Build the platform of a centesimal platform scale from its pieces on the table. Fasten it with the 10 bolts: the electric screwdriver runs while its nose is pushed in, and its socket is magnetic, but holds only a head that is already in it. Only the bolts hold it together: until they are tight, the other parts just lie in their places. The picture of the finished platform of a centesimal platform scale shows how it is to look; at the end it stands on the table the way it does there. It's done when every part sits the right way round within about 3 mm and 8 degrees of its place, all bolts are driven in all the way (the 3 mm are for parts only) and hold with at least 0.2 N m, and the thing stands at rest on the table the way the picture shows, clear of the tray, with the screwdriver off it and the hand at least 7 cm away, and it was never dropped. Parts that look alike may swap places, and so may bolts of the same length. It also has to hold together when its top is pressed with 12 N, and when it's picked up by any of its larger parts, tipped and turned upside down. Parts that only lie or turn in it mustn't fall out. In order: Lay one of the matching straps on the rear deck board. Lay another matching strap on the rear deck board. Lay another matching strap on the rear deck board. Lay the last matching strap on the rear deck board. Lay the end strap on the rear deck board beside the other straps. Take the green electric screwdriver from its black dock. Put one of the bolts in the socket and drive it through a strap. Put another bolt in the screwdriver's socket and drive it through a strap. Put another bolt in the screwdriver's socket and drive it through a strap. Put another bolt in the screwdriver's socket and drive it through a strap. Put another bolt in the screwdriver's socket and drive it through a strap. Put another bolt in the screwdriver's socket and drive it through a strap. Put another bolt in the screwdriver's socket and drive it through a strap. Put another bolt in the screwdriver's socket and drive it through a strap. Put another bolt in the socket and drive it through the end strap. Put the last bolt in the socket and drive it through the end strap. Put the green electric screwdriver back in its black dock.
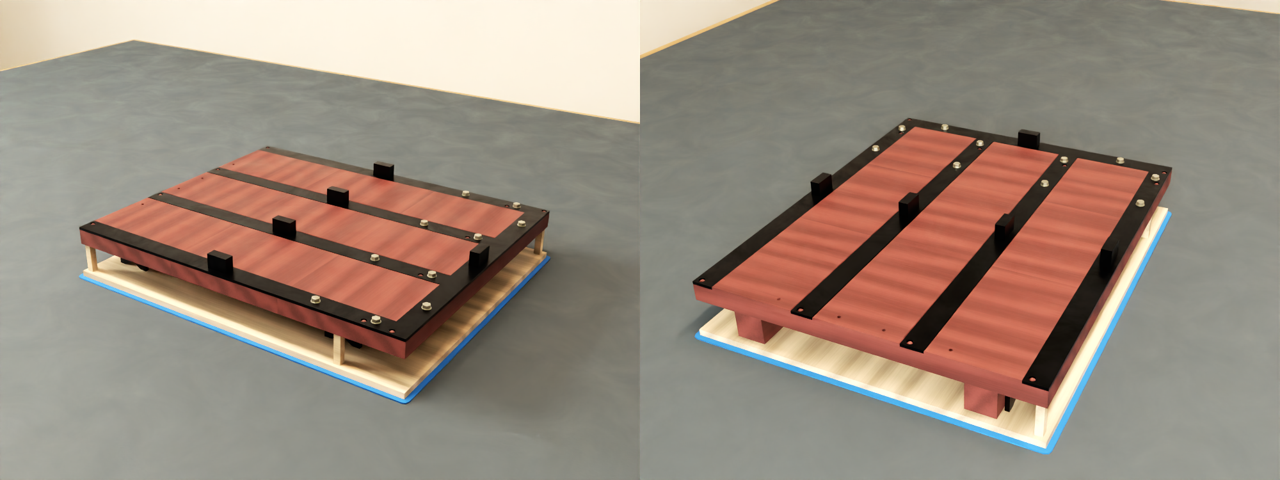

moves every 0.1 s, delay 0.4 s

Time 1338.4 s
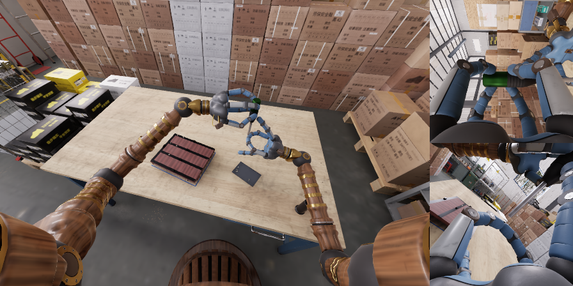C551 R539645378407481533533500594000t500493662i635500667m500508662r366500667e604669251 L539599378600501501500569428040t500531676i530502677m499472677r471499677e396639314 E500550

Lt497480489
Lt497480489
Lt497480489
Lt497480489
Lt497480489
Lt497480489
Lt497480489
Lt497480489
Lt497480489
Lt497480489
Lt497480489
Lt497480489
Lt497480489
L499499498500498500500t497480489
L499499498500496500500t497480489
L499499498501495499500t497480489
L499499498501496499500t497480489e495501497
L499499498500498500500t497480489
L498498499500499500500t497480489
Lt497480489
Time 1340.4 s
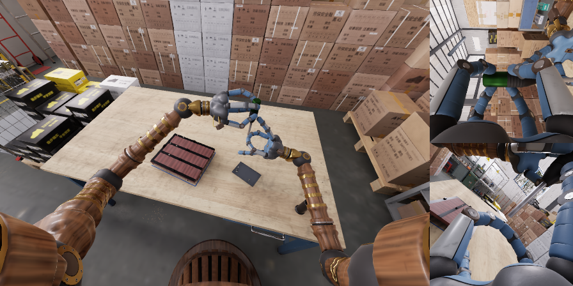C551 R539645378407481533533500594000t500493662i635500667m500508662r366500667e604669251 L539600378600501505503569428040t500531676i530502677m499472677r471499677e395640312 E500550

Lt497480489
Lt497480489
Lt497480489
Lt497480489
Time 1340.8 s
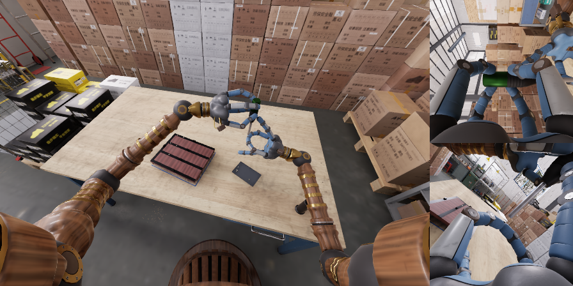C551 R539645378407481533533500594000t500493662i635500667m500508662r366500667e604669251 L539599378600501508505570428040t500531676i530502677m499472677r471499677e393639312 E500550

Lt497480489
Lt497480489
L500499498t497480489
Lt497480489
Lt497480489
Lt497480489
Lt497480489
Lt497480489
Lt497480489
Lt497480489
Lt497480489
Lt497480489
Lt497480489
Lt497480489
Lt497480489
Lt497480489
Lt497480489
Lt497480489
Lt497480489
Lt497480489
Lt497480489
Lt497480489
Lt497480489
Lt497480489
Lt497480489
Lt497480489
Lt497480489
Lt497480489
Lt497480489
Lt497480489
Lt497480489
Lt497480489
Lt497480489
Lt497480489
Lt497480489
Lt497480489
Lt497480489
Lt497480489
Lt497480489
Lt497480489
Lt497480489
Lt497480489
Lt497480489
Lt497480489
Lt497480489
Lt497480489
Lt497480489
Lt497480489
Lt497480489
Lt497480489
Lt497480489
Lt497480489
Lt497480489
Lt497480489
Lt497480489
Lt497480489
Lt497480489
Lt497480489
Lt497480489
Lt497480489
Lt497480489
Lt497480489
Lt497480489
R500496499 Lt497480489
R500493500 Lt497480489
R499492500 Lt497480489
R499493499 Lt497480489
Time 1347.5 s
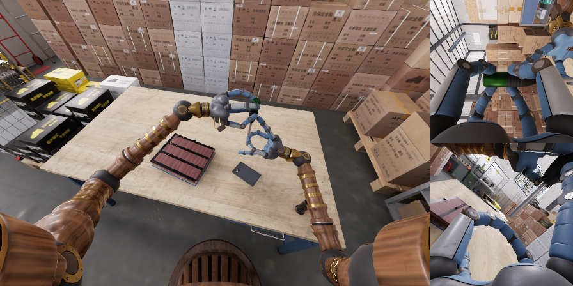C551 R539645378407481533533500594000t500493662i635500667m500508662r366500667e604669251 L539599378600501508505570428040t500531676i530502677m499472677r471499677e393639312 E500550

Lt497480489
R500497498 Lt497480489
R499497498 Lt497480489
R499497499 Lt497480489
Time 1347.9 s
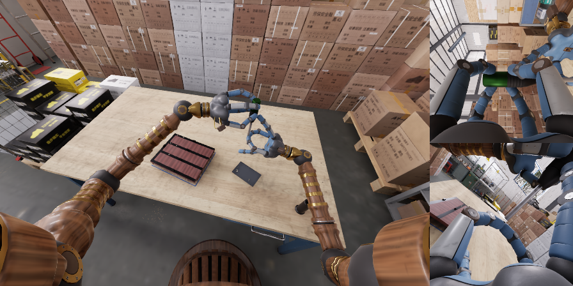C551 R539642378407481533533500594000t500493662i635500667m500508662r366500667e605669252 L539599378600501508505570428040t500531676i530502677m499472677r471499677e393639312 E500550

Lt497480489
R500498499 Lt497480489
Lt497480489
R499498497 Lt497480489
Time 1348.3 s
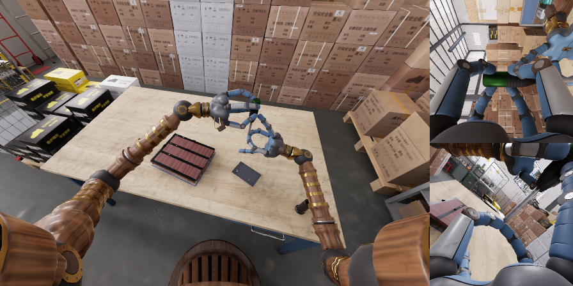C551 R539642378407481533533500594000t500493662i635500667m500508662r366500667e606669252 L539599378600501508505570428040t500531676i530502677m499472677r471498677e393639312 E500550

Lt497480489
R500498499 Lt497480489
Lt497480489
R498499499 Lt497480489
Lt497480489
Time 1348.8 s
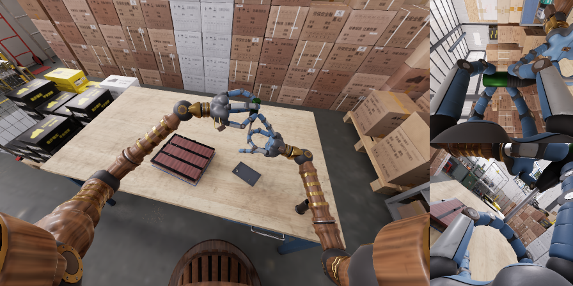C551 R539641378407481533533500594000t500493662i635500667m500508662r366500667e606669252 L539599378600500508505570429040t500531676i530501677m499472677r472498677e393639312 E500550

R499498497e503498500 Lt497480489
R500498497 Lt497480489
R500498499 Lt497480489
R500498500 L499499499t497480489
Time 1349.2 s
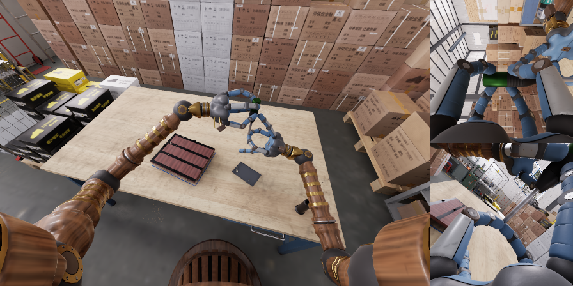C551 R539641378407481533533500594000t500493662i635500667m500508662r366500667e605669252 L539599378600500508505570428040t500531676i530502677m499472677r472498677e393639312 E500550

Lt497480489
R500499499 Lt497480489
R500501499 Lt497480489
R500503499 Lt497480489
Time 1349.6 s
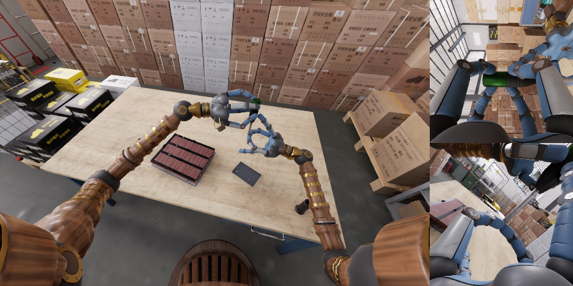C551 R539641378407481533533500594000t500493662i635500667m500508662r366500667e606668252 L539599378600500508505570428040t500531676i530502677m499472677r472498677e393639312 E500550

R499504498 Lt497480489
R499505498 Lt497480489
R499507498 Lt497480489
R499505499 Lt497480489
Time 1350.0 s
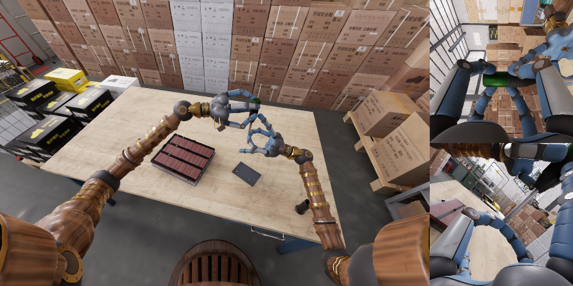C551 R540641378407481533533500594000t500493663i635500667m500508662r366500667e606668252 L539600378600500508505570428040t500531676i530502677m499472677r471498677e394640312 E500550

R499502499m500499499 Lt497480489
Lt497480489
Lt497480489
Lt497480489
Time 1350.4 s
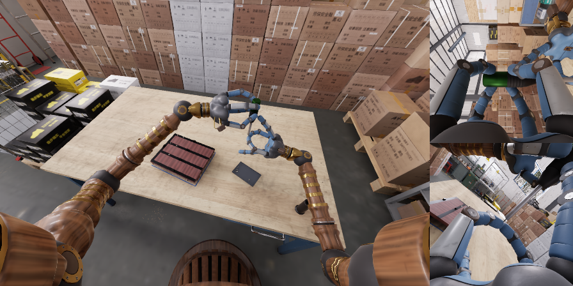C551 R540644378407481533533500594000t500493662i635500667m500507662r366500667e605669251 L539600378600501508505570428040t500531676i530502677m499472677r471499677e393640312 E500550

Lt497480489
Lt497480489
Lt497480489
Lt497480489
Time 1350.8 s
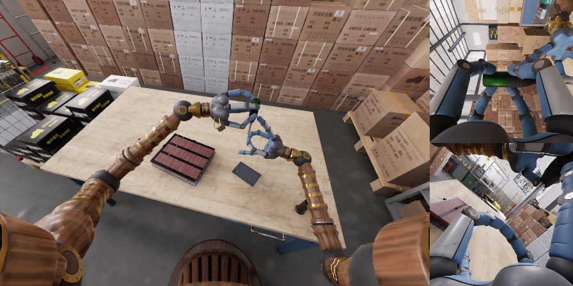C551 R539645378407481533533500594000t500493662i635500667m500507662r366500667e605669251 L539600378600501508505570428040t500531676i530502677m499472677r471499677e393640312 E500550

Lt497480489
Lt497480489
Lt497480489
Lt497480489
Lt497480489
Lt497480489
Lt497480489
Lt497480489
Lt497480489
Lt497480489
Lt497480489
Lt497480489
Lt497480489
Lt497480489
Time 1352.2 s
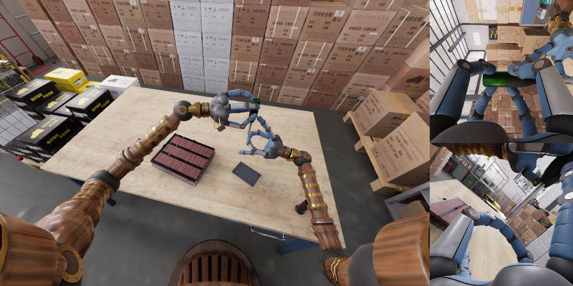C551 R539645378407481533533500594000t500493662i635500667m500507662r366500667e605669251 L539600378600501508505570428040t500531676i530502677m499472677r471499677e393640312 E500550

Lt497480489
Lt497480489
Lt497480489
Lt497480489
Lt497480489
Lt497480489
Lt497480489
Lt497480489
Lt497480489
Lt497480489
Lt497480489
Lt497480489
Lt497480489
Lt497480489
Lt497480489
Lt497480489
Lt497480489
Lt497480489
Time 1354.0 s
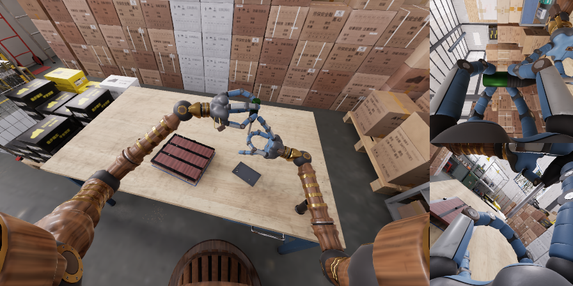C551 R539645378407481533533500594000t500493662i635500667m500507662r366500667e605669251 L539600378600501508505570428040t500531676i530502677m499472677r471499677e393640312 E500550

Lt497480489
Lt497480489
Lt497480490
Lt497480490
Lt497480489
Lt497480489
Lt497480489
Lt497480489
Lt497480489
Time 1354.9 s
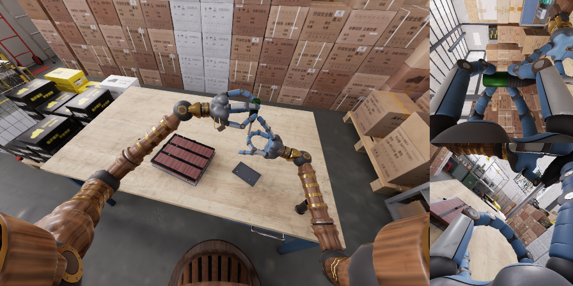C551 R539645378407481533533500594000t500493662i635500667m500507662r366500667e605669251 L539600378600501508505570428040t500531677i530502677m499472677r471499677e393640312 E500550

Lt497480489
Lt497480489
Lt497480489
Lt497480489
Lt497480489
Lt497480489
Lt497480489
Lt497480489
Lt497480489
Lt497480489
Lt497480489
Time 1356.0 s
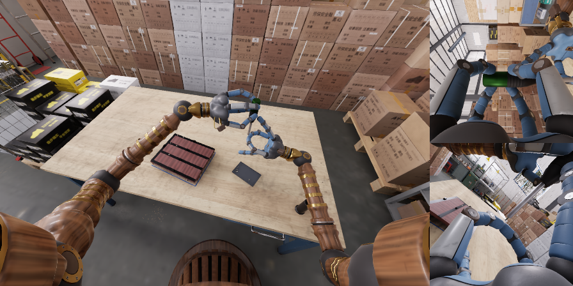C551 R539645378407481533533500594000t500493662i635500667m500507662r366500667e605669251 L539600378600501508505570428040t500531676i530502677m499472677r471499677e393640312 E500550

Lt497480489
Lt497480489
Lt497480489
Lt497480489
Lt497480489
Lt497480489
Rt500502499m500498499r499500500 L498498499t497480489
R507501496t500506495m500491493r500500501 L491498501t497480489
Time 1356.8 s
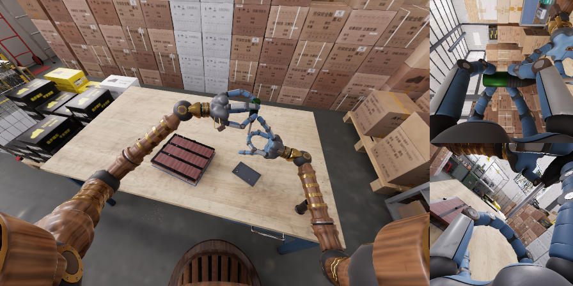C551 R539645378407481533533500594000t500493662i635500667m500507662r366500667e605669251 L539600378600501508505570428040t500531676i530502677m499472677r471499677e393640312 E500550

R516504492500500498500t500509493i495500503m500486489r505500503 L480498504t497480489
R519510488503501489500t500511491i493500504m500483486r506500504e519492491 L468503507500501500500t497480489
R516516485507501478500t500512489i492500505m500481483r507500505 L459509507500502500500t497480489
R511521485509500472500t500511490i492500505m500482484r508500505 L455513506500502500500t497480489e489510480
R504522486509498470500t500513489i492500504m500480482r508500504 L453515506500502500500t497480489
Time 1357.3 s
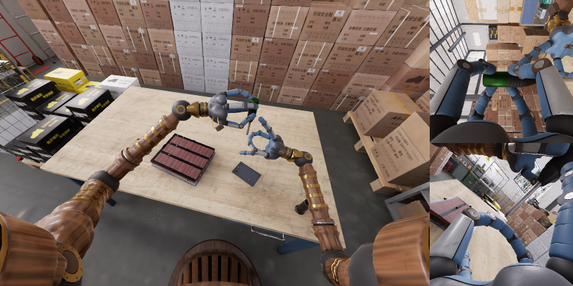C551 R542645377407481533533500594000t500494661i634500667m500506661r365500667e605669251 L536599378600501508505570428040t500531676i530502677m499472677r471499677e393640311 E500550

R500522487509497469500t500509491i499500500m500484486r501500500 L453516505500502500500t497480489e490508482
R498522488509495469500t500503497i513500492m500493495r487500491 L454518505500502500500t497480489
R499522487508493469500t500493501i517500489m500505501r478500485e537472510 L454519505500503500500t497480489e491504485
R501522487507491469500t500496502i516500489m500504502 L453519505t497480489
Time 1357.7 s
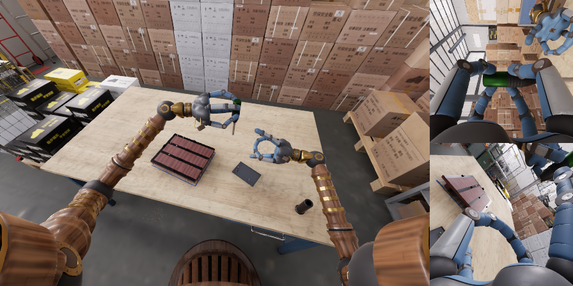C551 R548656371407514533529475592000t500495661i623500673m500506661r377500674e618663245 L516605382600501506504570428040t500531676i530502677m499472677r472499677e387645301 E500550

R500522488506489470500t500493501i512500490m500508502r489500491 L452519505500502501500t497480489
R499522489505488471500t500498501i508500493m500504502 L452520506500502501500t497480489e490499492
R499523488504487471500t500496501i505500496m500505501 L452519506500503500500t497480489
R499523486503486471500t500498500m500502500 L452518505t497480489e490495496
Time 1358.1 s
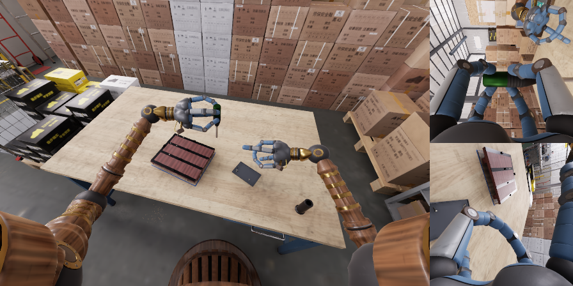C551 R549666366417547529507457590000t500491661i636500666m500507661r361500663e629655245 L498612384600500503502570428040t500531676i530502677m499472677r472499677e384648295 E500550

R499523487502484472500t500497500m500503500 L453517505500502500500t497480489
R499523488500483472500t500499500 L454517504500502501500t497480489
R498524489499483473500t500498500m500503500 L454518504500502501500t497480489e490490502
R498524491497483474500m500502500 L454517505500502500500t497480489
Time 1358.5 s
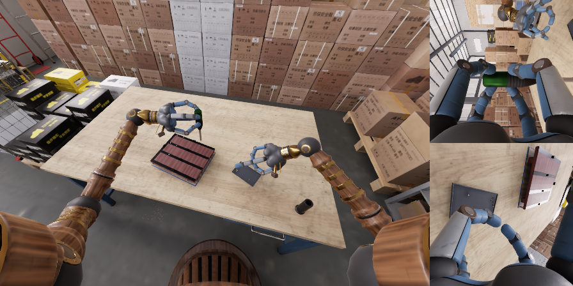C551 R549678361440577521470454584007t500487663i646500657m500513663r355500658e642642256 L477621387600500501500569428040t500531676i530502677m499472677r472499677e380648289 E500550

R498522493496484477500 L454516505500503500500t497480489
R498519495496486481500 L455517507t497480489e489485512
R499514497496490486500 L455517507500502501500t497480489
R499509499497493491500 L454517505500502501500t497480489
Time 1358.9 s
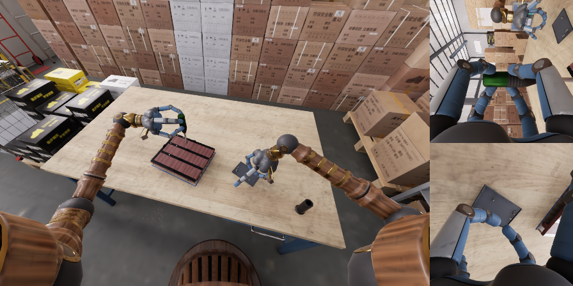C551 R551692355477597508430478568013t500484663i646500657m500516663r354500657e646627282 L454630389600500498499570428040t500531676i530502677m499472677r472499677e376646287 E500550

R500504499498496495500 L455519504500502501500t497480489
R500501498 L456520504500502501500t497480489e495479520
L466522504500502501500t497480489
L480525503t497480489
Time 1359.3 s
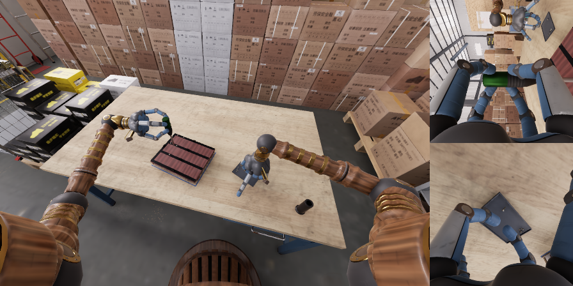C551 R551698354498600501417498556014t500484663i646500657m500517663r354500657e640622298 L433638392600500495496570428039t500531676i530502677m499472677r472499677e372640291 E500550

L492523500500501501500t497480489
L498517498t497480489
R501499499 L501509498500501501500t497480489
L502503498t497480489
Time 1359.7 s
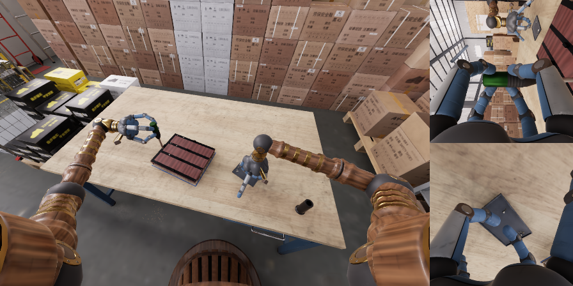C551 R551699354500600500417500555014t500484663i646500657m500517663r354500657e640622299 L418647394600500493495570428039t500531676i530502677m499472677r472499677e371634296 E500550

Lt497480489
Lt497480489
Lt497480489
Lt497480489
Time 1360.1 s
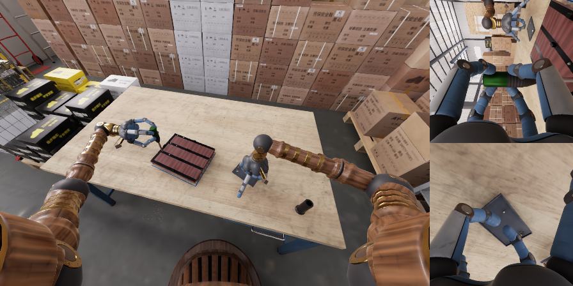C551 R551699354500600500417500555014t500484663i646500657m500517663r354500657e639622299 L417654394600500491494569428039t500531676i530502677m499472677r472499677e373634300 E500550

Lt497480489
Lt497480489
Lt497480489
Lt497480489
Lt497480489
Lt497480489
Lt497480489
Lt497480489
Lt497480489
Lt497480489
Lt497480489
Lt497480489
Lt497480489
Lt497480489
Lt497480489
Lt497480489
Lt497480489
Lt497480489
Lt497480489
Lt497480489
Lt497480489
Lt497480489
Lt497480489
Lt497480489
Lt497480489
Lt497480489
Lt497480489
Lt497480489
Lt497480489
Lt497480489
Lt497480489
Lt497480489
Lt497480489
Lt497480489
Lt497480489
Lt497480489
Lt497480489
Lt497480489
Lt497480489
Lt497480489
Lt497480489
Lt497480489
Lt497480489
R500503498500499500500 Lt497480489
R499509496500496500500 Lt497480489
R498514495500494500500e498500503 Lt497480489
R498516495500493500500 Lt497480489
R499514496501495500500 Lt497480489
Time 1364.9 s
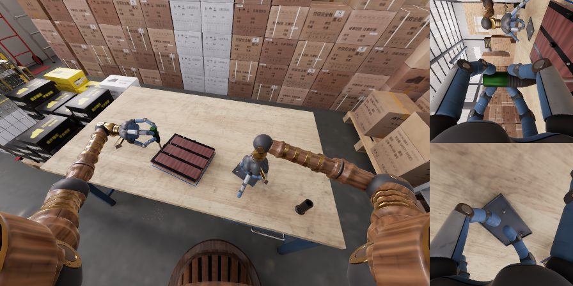C551 R551699354500600500417500555014t500484663i646500657m500517663r354500657e639622299 L417654394600501491493569428039t500531676i530502677m499472677r472499677e373634300 E500550

R499511497501497500500 Lt497480489
R500507498 Lt497480489
R501503499 Lt497480489
R501501499 Lt497480489
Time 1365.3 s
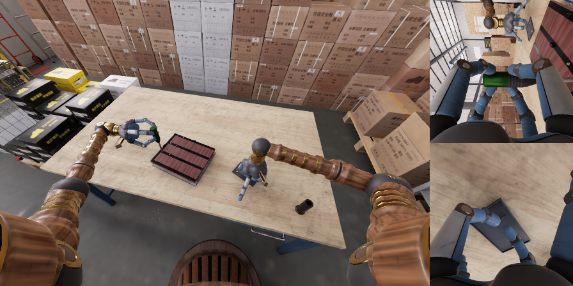C551 R550704352500600500412501548014t500484663i646500657m500517663r354500657e639622300 L417654394600501491493569428039t500531676i530502677m499472677r472499677e373634300 E500550

Lt497480489
R501500499t500502500m500498500 Lt497480489
Rt500505500m500495500 Lt497480489
Lt497480489
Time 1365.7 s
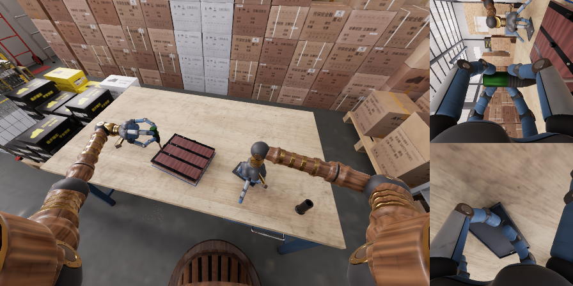C551 R550708352500600500411500546014t500484663i646500657m500517663r354500657e638623299 L417654394600501491493569428039t500531676i530502677m499472677r472499677e373634300 E500550

Rt500505500m500495500 Lt497480489
Rt500505500m500495500 Lt497480489
Rt500505500m500495500 Lt497480489
Rt500500499m500499500 Lt497480489
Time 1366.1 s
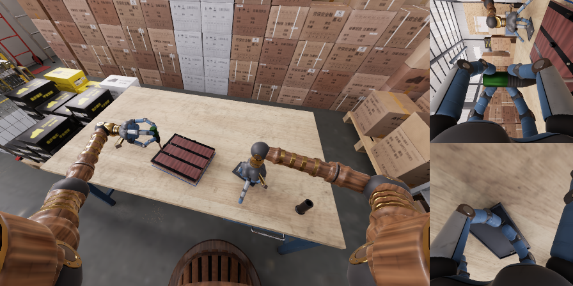C551 R550708352500600500411500546006t500488663i646500657m500513663r354500657e638623299 L417654394600501491493569428039t500531676i530502677m499472677r472499677e373634300 E500550

Rt500501498i496500503m500497497r503500503 Lt497480489
Ri493500506r505500504 Lt497480489
Rt500503499i493500506m500497498r506500505 Lt497480489
Ri494500505r507500506 Lt497480489
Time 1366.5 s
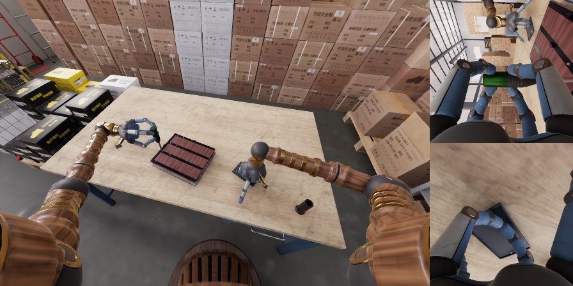C551 R550708352500600500411500546000t500491664i646500657m500510664r354500657e638623299 L417654394600501491493569428039t500531676i530502677m499472677r472499677e373634300 E500550

Ri495500504r505500504 Lt497480489
Ri496500503r505500504 Lt497480489
R501498499i497500502 Lt497480489
R501495499t500502498 Lt497480489
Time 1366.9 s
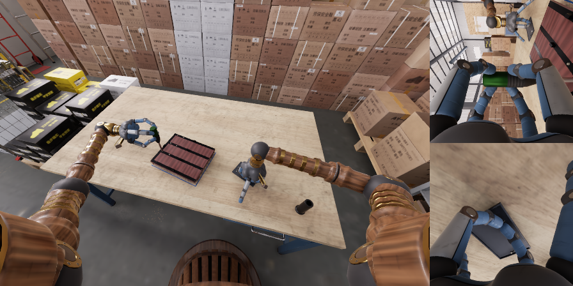C551 R550708352500600500411500546000t500490663i640500663m500510663r359500662e638623299 L417654394600501491493569428039t500531676i530502677m499472677r472499677e373634300 E500550

R501493499m500496497r501500501 Lt497480489
R501492499 Lt497480489
R500491499 Lt497480489
R500491499 Lt497480489
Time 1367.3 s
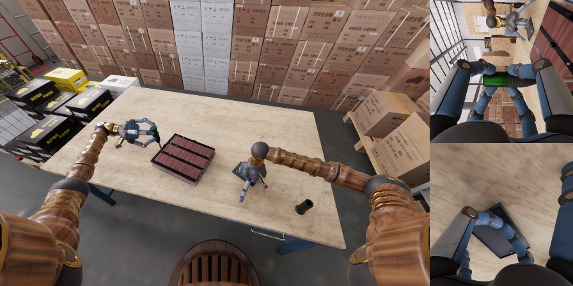C551 R550708352500600500411500546000t500491664i635500666m500510664r365500666e639623299 L417654394600501491493569428039t500531676i530502677m499472677r472499677e373634300 E500550

R500494499r500500499 Lt497480489
Lt497480489
Rr501500500 Lt497480489
Lt497480489
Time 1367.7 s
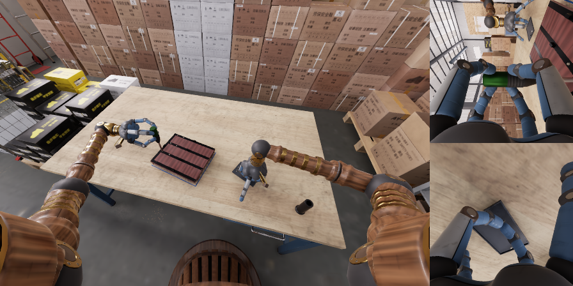C551 R550704352500600500411500546000t500491663i634500667m500510663r365500667e639622299 L417654394600501491493569428039t500531676i530502677m499472677r472499677e373634300 E500550

Lt497480489
Lt497480489
Lt497480489
Lt497480489
Rr499500500 Lt497480489
Lt497480489
Lt497480489
Lt497480489
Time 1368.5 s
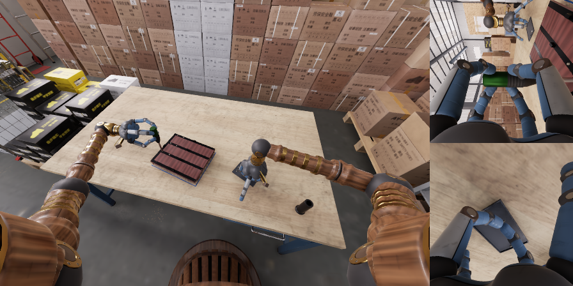C551 R550703352500600500411500546000t500491663i634500667m500510663r365500667e639621299 L417654394600501491493569428039t500531676i530502677m499472677r472499677e373634300 E500550

Rr501500500 Lt497480489
Lt497480489
Lt497480489
Lt497480489
Lt497480489
Lt497480489
Lt497480489
Lt497480489
Lt497480489
Lt497480489
Lt497480489
Lt497480489
Lt497480489
R501500499500504500500 Lt497480489
R502500500500510500500 Lt497480489
R503501502500517500500 Lt497480489
R503501503500523500500 Lt497480489
R503501503500527500500 Lt497480489
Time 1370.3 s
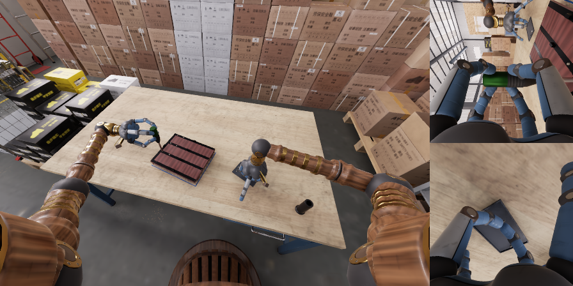C551 R550703352500600500412500547000t500491663i634500667m500510663r366500667e639621299 L417654394600501491493569428039t500531676i530502677m499472677r472499677e373634300 E500550

R504502502500529500500e494517490 Lt497480489
R504502502501529500500 Lt497480489
R504502503501529500500 Lt497480489
R504501503500529500500 Lt497480489
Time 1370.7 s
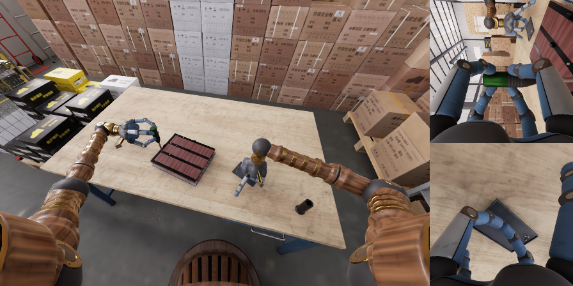C551 R551704353500600500429500570000t500491663i634500667m500510663r366500667e638626296 L417654394600501491493569428039t500531676i530502677m499472677r472499677e373634300 E500550

R504501503500529500500 Lt497480489
R503502502500527499500e489516493 Lt497480489
R503502502501525499500 Lt497480489
R502502502501520500500m500497498 Lt497480489
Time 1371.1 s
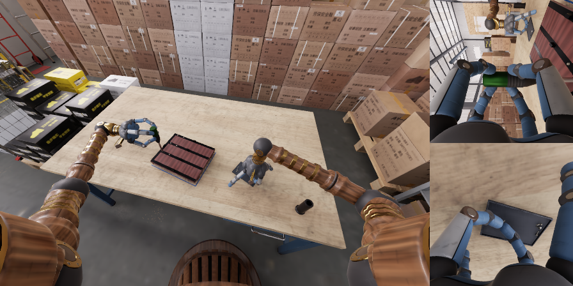C551 R552705354500600500467500595000t500491663i634500667m500510663r366500667e635634291 L417654394600501491493569428039t500531676i530502677m499472677r472499677e373634300 E500550

R502503502500516500500 Lt497480489
R502505500500510500500 Lt497480489
R501505499500505500500 Lt497480489
R501503499 Lt497480489
